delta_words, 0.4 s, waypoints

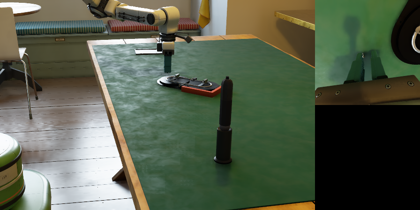R 44 555 1987, 0 100 0, 2 0 -100, 19. Base. Camera 578, 0 34 94, 100 0 0

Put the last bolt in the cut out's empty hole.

R down 4 near 4 tipaway 0 B500500500
